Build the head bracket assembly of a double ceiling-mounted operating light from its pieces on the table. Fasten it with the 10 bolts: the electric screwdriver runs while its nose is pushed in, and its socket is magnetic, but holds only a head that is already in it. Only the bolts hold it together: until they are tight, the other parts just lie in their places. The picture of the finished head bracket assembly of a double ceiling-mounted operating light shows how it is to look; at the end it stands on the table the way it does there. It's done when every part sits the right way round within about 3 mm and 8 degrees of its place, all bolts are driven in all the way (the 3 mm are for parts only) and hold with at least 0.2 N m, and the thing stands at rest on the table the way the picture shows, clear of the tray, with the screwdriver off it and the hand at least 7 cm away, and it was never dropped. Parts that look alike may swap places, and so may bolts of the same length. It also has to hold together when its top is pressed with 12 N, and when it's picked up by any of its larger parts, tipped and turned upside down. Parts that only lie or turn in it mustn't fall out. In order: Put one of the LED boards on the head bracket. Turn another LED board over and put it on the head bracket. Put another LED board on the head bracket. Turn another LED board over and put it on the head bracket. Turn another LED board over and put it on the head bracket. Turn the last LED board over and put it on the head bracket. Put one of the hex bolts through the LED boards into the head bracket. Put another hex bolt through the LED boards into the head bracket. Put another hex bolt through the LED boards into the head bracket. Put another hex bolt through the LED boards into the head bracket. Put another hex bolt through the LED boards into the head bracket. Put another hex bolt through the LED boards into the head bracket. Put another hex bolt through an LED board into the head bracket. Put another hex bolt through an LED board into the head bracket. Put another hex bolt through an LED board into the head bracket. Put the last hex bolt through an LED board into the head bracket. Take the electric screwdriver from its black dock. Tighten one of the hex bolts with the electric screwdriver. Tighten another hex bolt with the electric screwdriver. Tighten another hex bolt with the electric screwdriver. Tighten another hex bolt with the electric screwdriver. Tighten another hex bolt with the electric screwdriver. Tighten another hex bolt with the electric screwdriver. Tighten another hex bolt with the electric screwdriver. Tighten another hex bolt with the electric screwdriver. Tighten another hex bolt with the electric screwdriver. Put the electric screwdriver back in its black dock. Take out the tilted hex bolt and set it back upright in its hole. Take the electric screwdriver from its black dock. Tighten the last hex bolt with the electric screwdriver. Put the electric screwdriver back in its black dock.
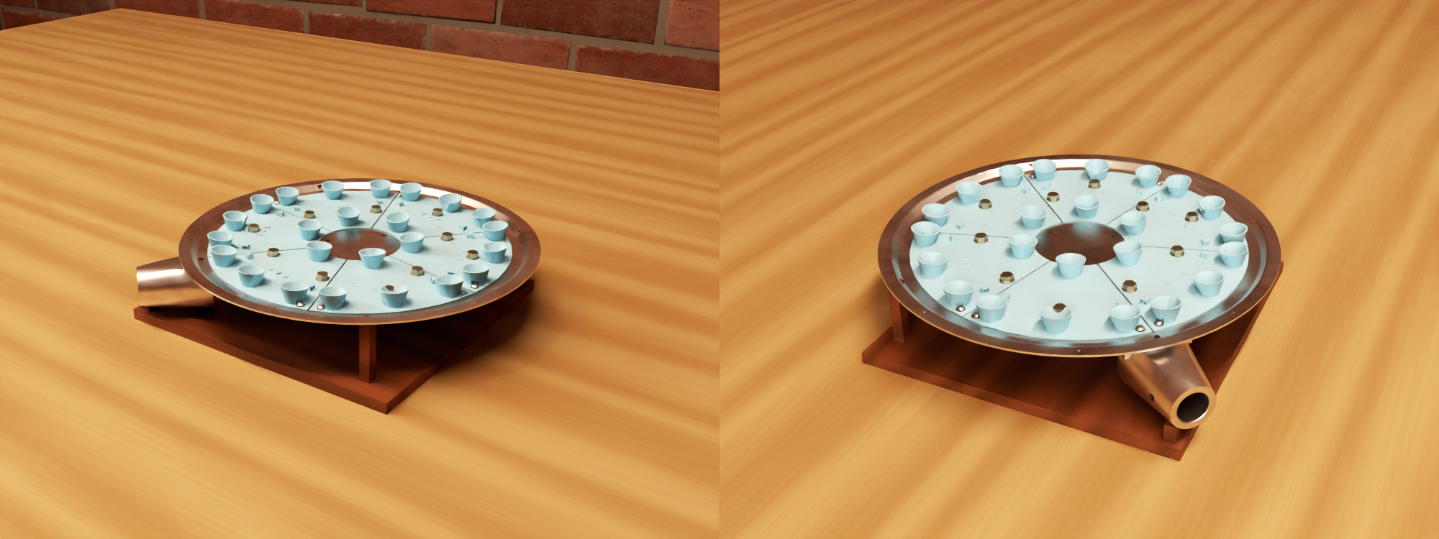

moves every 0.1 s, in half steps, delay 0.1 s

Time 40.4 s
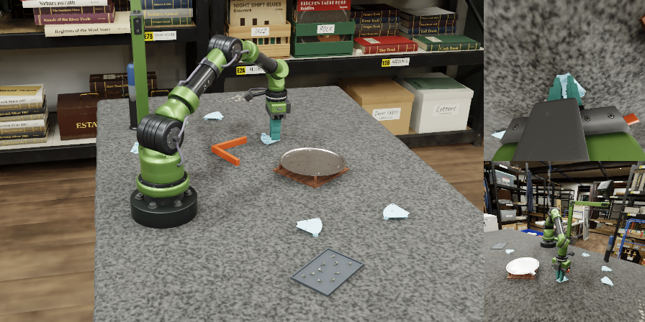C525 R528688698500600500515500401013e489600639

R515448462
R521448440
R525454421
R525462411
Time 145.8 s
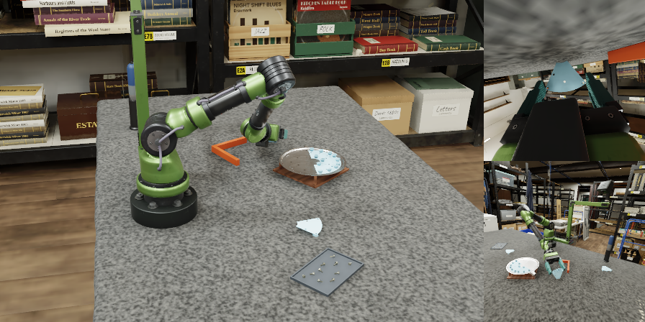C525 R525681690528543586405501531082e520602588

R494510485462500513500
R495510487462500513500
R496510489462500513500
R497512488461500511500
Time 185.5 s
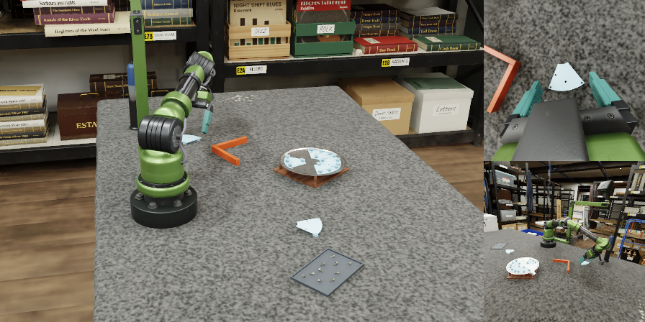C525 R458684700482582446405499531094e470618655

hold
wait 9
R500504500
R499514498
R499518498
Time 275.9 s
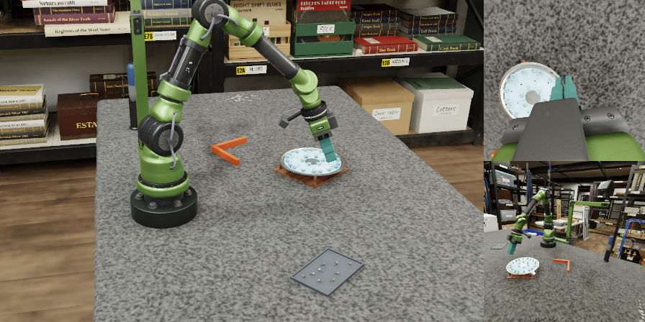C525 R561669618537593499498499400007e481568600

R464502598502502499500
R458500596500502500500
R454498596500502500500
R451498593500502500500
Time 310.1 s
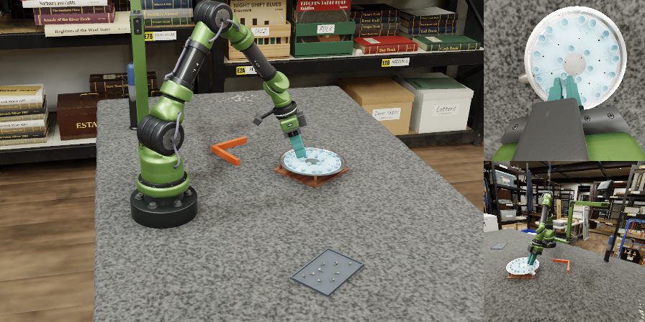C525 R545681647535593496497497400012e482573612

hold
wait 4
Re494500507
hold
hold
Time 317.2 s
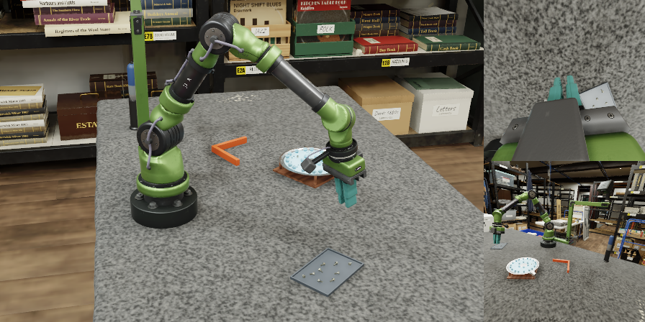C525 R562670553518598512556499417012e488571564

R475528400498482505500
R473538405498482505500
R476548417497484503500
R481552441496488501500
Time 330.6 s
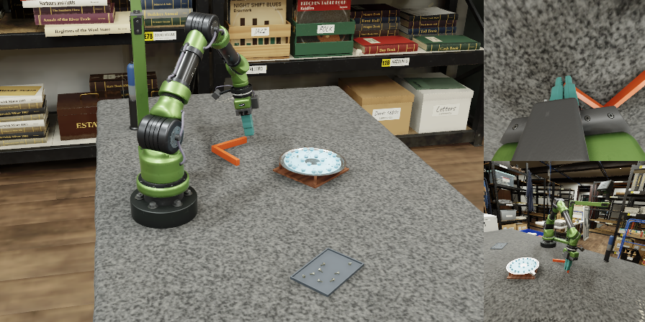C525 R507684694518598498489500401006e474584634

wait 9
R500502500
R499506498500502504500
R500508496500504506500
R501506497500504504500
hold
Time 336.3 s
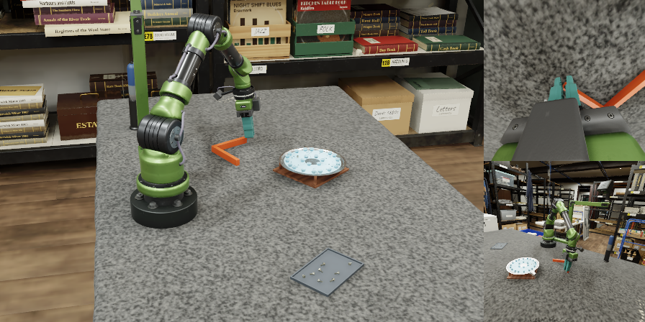C525 R507685693514599498487500401010e476585634

R502490499503502518500
R502498499504504526500
R502502499504504531500
R502502499504502533500
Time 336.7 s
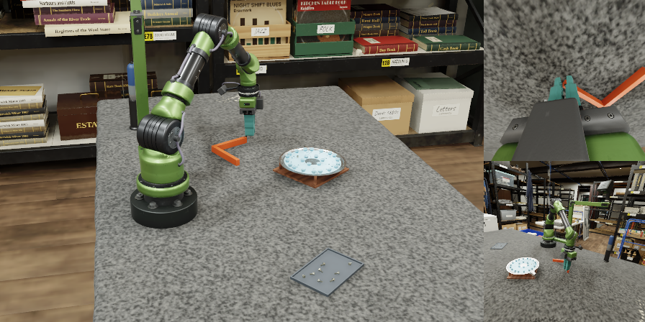C525 R508683693502600500485500401010e481585632

R501502497505502535500
R502502499507504534500
R502504499507504534500
R500504500507502534500
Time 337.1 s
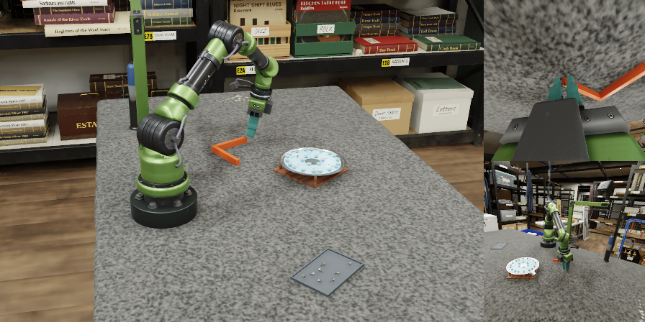C525 R508684693477597504483500401013e491590630

R500502500507502534500
R499502498507504534500
R499504498505504535500
R500504500507504534500
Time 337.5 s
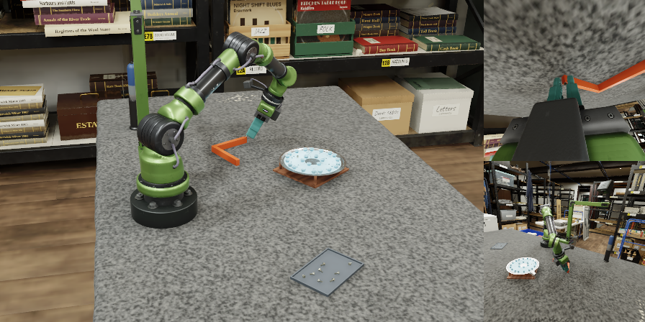C525 R508684693453588509481500402013e500598628

R500504500507504534500
R499504498507502534500
R499506498508502531500
R498506501507502528500
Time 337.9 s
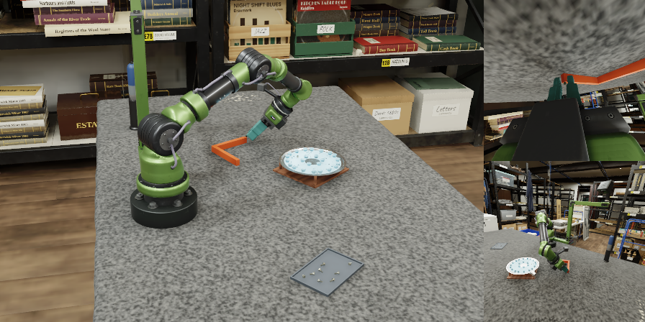C525 R508685693433572515479500402013e508608626

R496508501505502517500
R494510502501502508500
R492510501
R492508501500500500500
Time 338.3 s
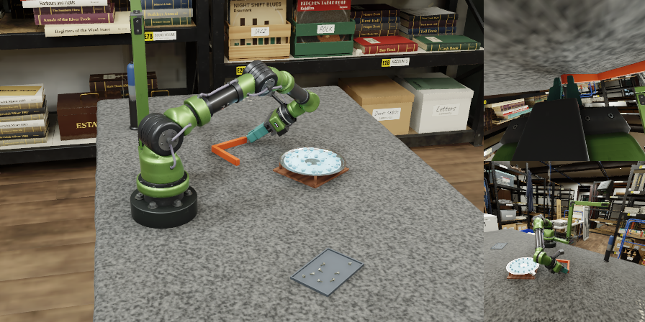C525 R507687693423562518477500403013e512615626

hold
hold
hold
hold
Re490496513
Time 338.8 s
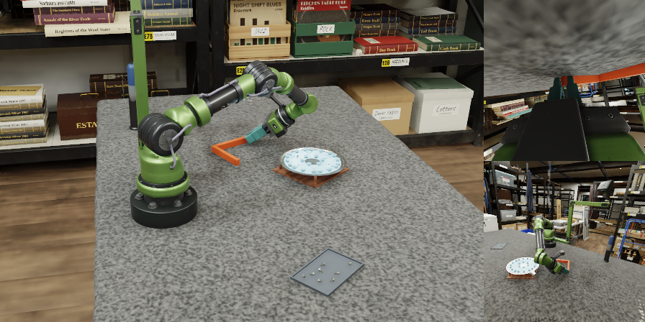C525 R506688693423562518477500403013e512616626

hold
hold
R500500500
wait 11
R500500500500500500496
hold
hold
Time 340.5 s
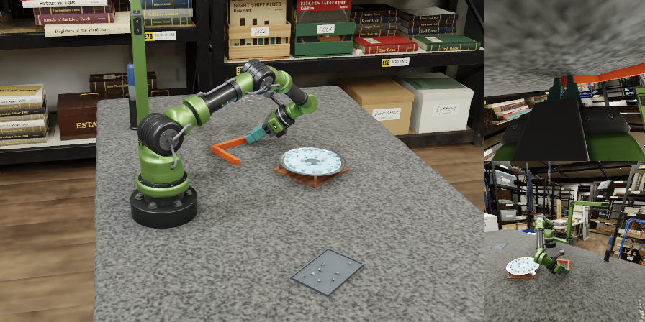C525 R506688693423562518477500403013e510615627

hold
R500500500500500500497
hold
hold
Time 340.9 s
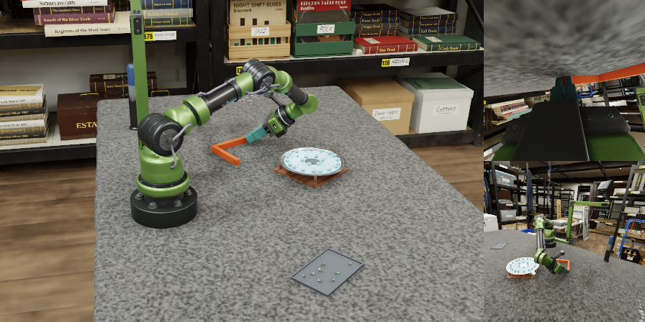C525 R506688693423562518477500403006e510615627

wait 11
R500496500
R500484500
R507468495499500496500
R522450485497502488500
R539444469494506479500
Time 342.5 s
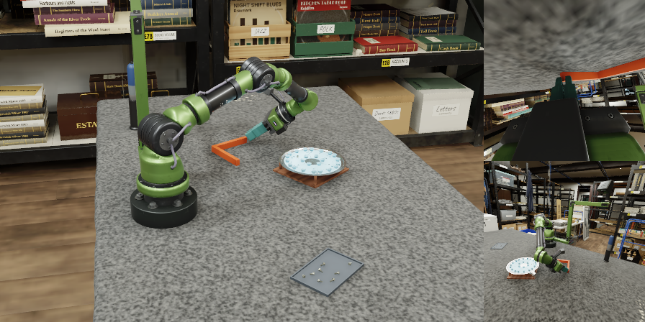C525 R507684693424563518477500403006e510612627

R559448453492508469500
R575456440489510461500
R580466432487510458500
R580476430485510457500
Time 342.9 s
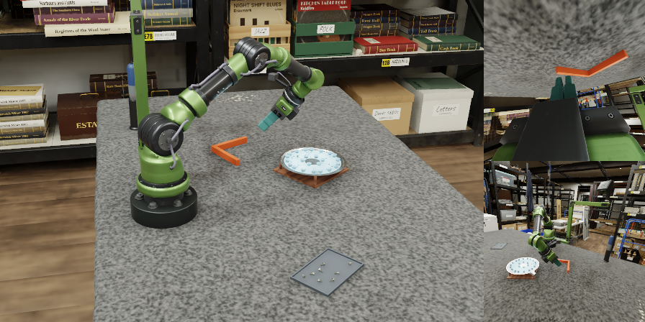C525 R519673683441579518471500404006e505596620

R581480427482510455500
R579482428482510455500
R578486426482512455500
R576490425480512456500
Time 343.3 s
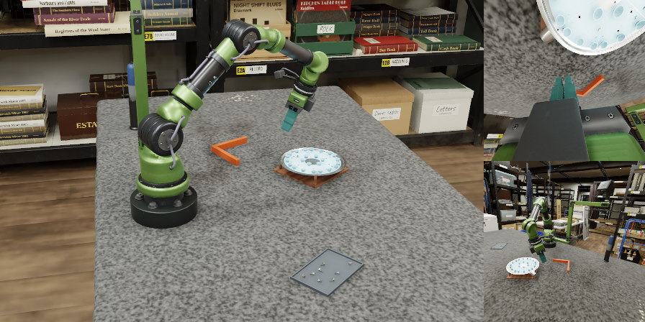C525 R536668668471595511464500407006e498584614

R571494424480510456500
R567498426479510457500
R567504424479510457500
R566514427477510459500
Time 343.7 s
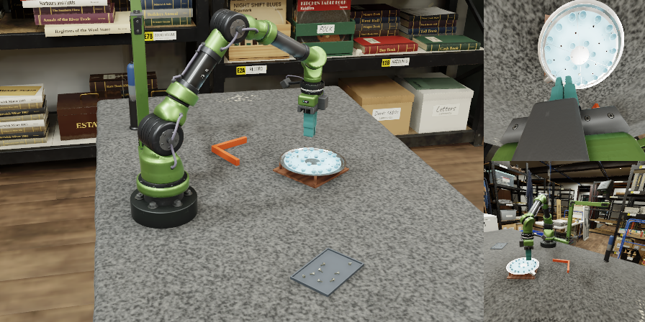C525 R552667651504600498456500410006e491578611

R559528431479510463500
R543540446484508472500
R524542469491504482500
R510534487495502493500
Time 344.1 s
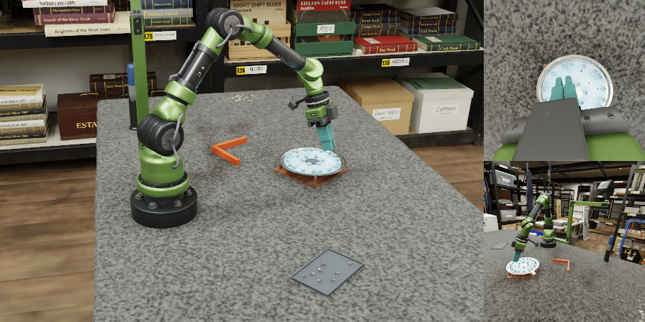C525 R564672636530594483450500414006e489578614

R503518497
hold
hold
hold
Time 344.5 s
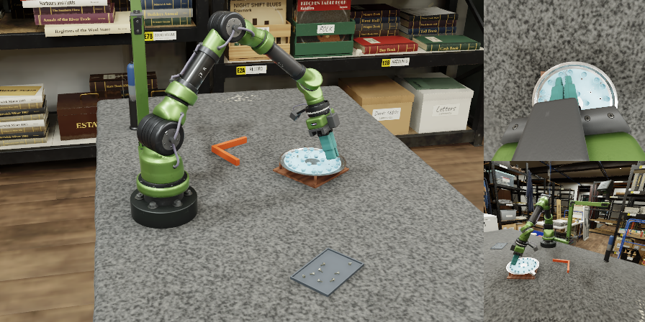C525 R566677635532593480449500414006e490579616

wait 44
R499500498499500498500
R499506498
R499510498500498496500
R499510498502496495500
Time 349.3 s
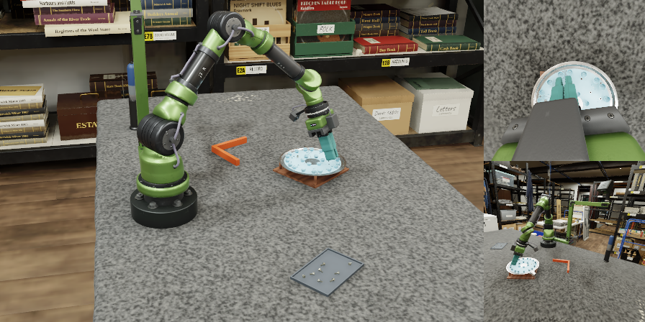C525 R566678635533592480449500414006e490579617

R500506500
hold
hold
hold
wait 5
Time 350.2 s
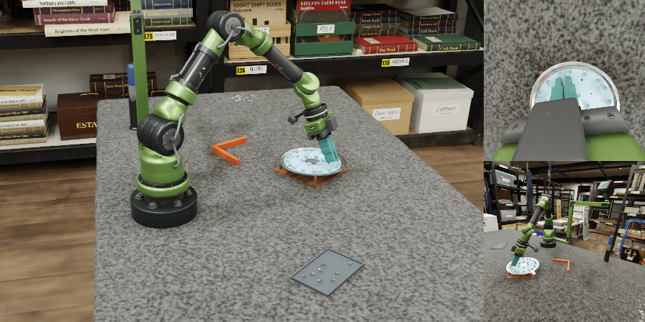C525 R566679634536592482451502413006e490579617

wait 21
R500500500501502502500
R502502499502506506500
R502502499505506507500
hold
hold
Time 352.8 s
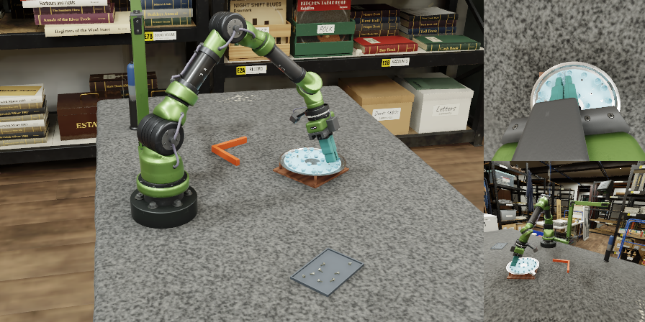C525 R566679634532593482448502415006e491580616

hold
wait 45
R500502500
R500504500
R500506500
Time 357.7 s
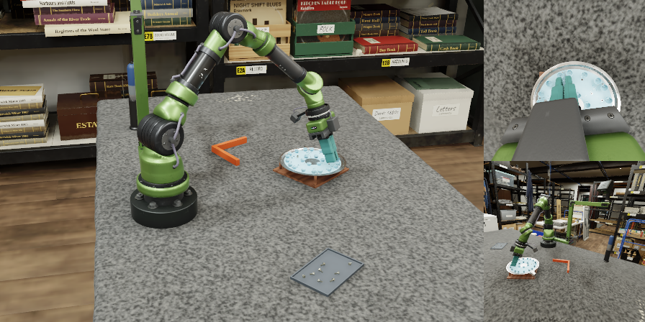C525 R566679634532593483448502415006e491580616

R500506500
R500504500
R500504500
hold
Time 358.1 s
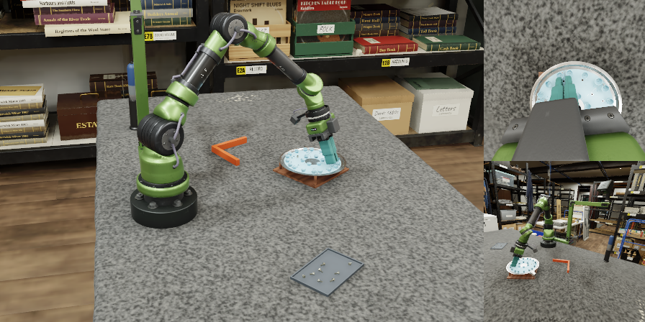C525 R566680634532593483448502415006e492580616

R500502500
R500502500
hold
hold
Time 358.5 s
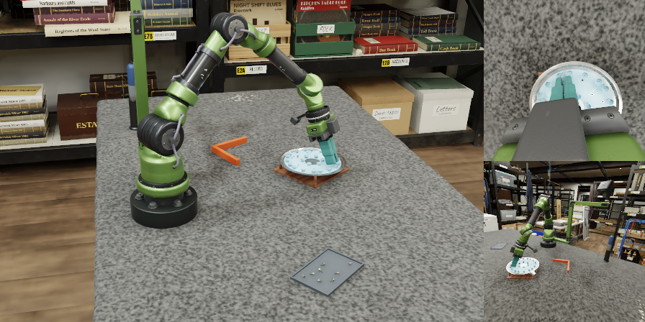C525 R566681634532593483448502415006e492580616

hold
hold
Re494502511
hold
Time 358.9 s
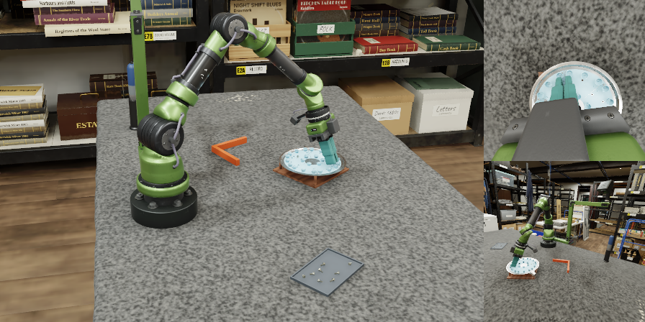C525 R566681634532593483448502415006e492580616

hold
hold
hold
hold
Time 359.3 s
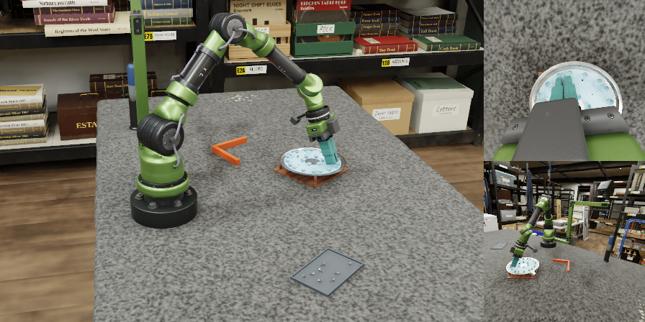C525 R566681634532593483448502415006e491581618

hold
hold
hold
hold
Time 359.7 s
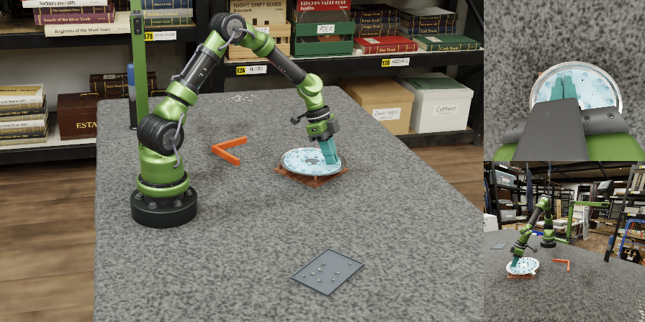C525 R566681634532593483448502415006e491581618

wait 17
R500500500500500500506
hold
hold
hold
hold
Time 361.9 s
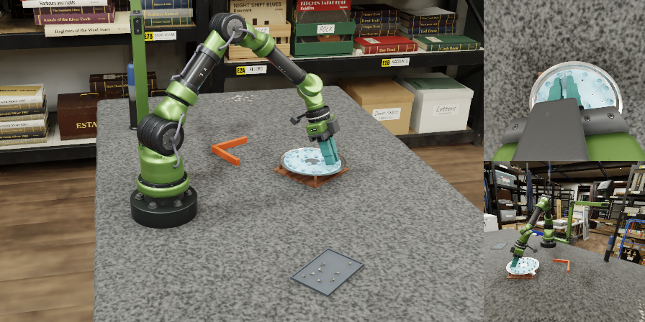C525 R566681634532593483448502415012e491581618

hold
hold
hold
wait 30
R500496500
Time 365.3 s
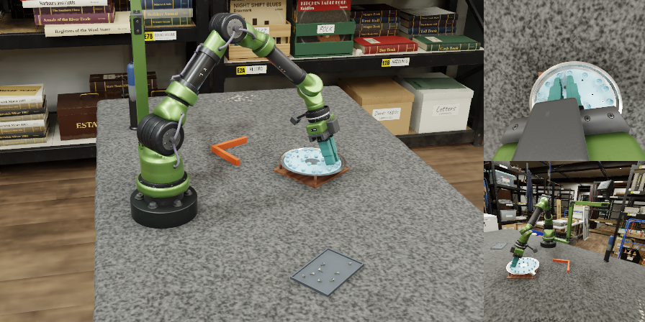C525 R566681634532593483448502415012e491581618

R500486500
R500470496
R502454482500496500500
R504448462501490502500
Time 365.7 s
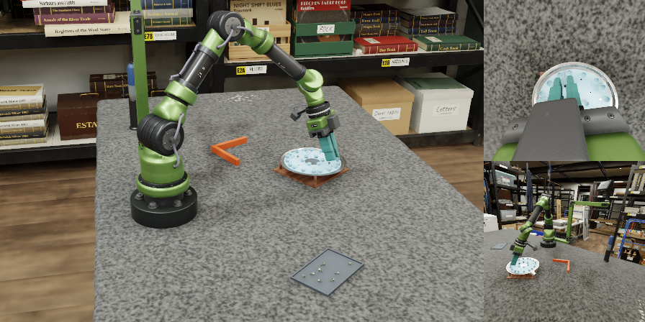C525 R566676634532593483448502414012e490579616

R509454432501482504500
R511464409500476504500
R510476399500472504500
R507486398502470506500
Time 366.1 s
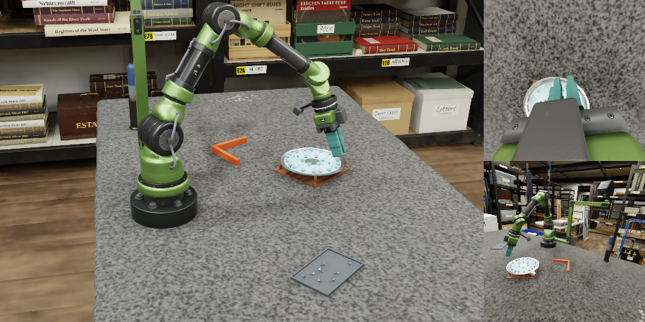C525 R568667618532594488461501408012e487572605

R506492395502472506500
R501498394500472504500
R495502396500470504500
R493504395500470506500
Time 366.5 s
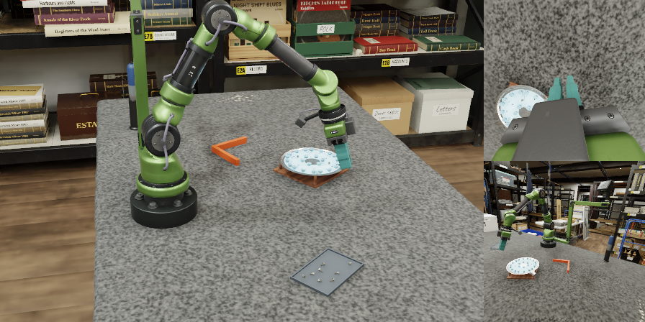C525 R568666595530595496482501402012e486568591

R490506394498470507500
R486506394498470505500
R483508397498470505500
R479508399498470505500
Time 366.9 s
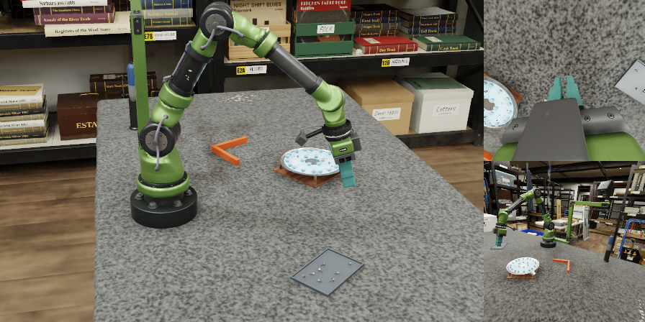C525 R566667572526596502504501400012e486568578

R474510401498470505500
R468512403498470505500
R465514400498470505500
R463518401498470505500
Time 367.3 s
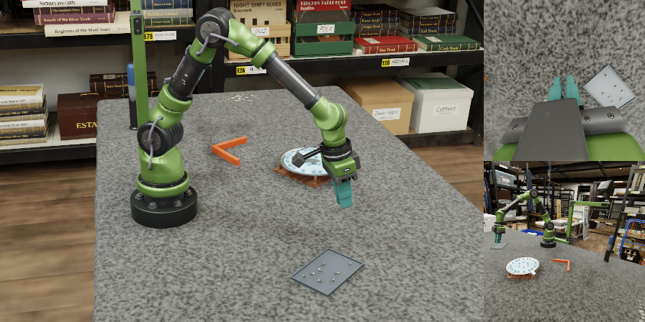C525 R560669551522597506526500404012e486569568

R462528403498470505500
R463540412496472506500
R464550426495476504500
R470554447497482503500
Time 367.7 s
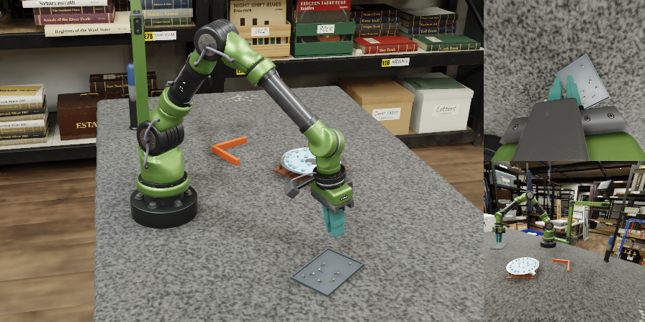C525 R551676530516598509546500411012e486573556

R482548471498490501500
R493534488498496501500
R497518499500498500500
hold
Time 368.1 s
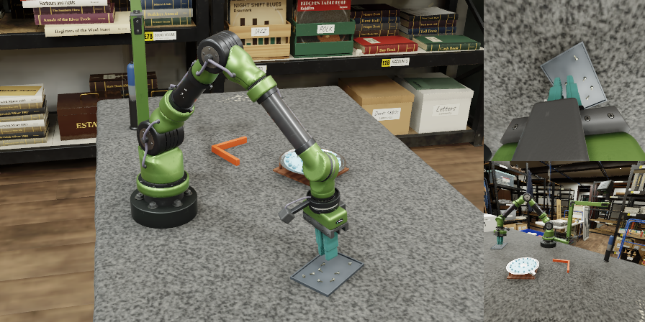C525 R548685525515599509552500415012e488578549

R500500500
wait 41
R500502500
R502508499500502500500
R501512497500504500500
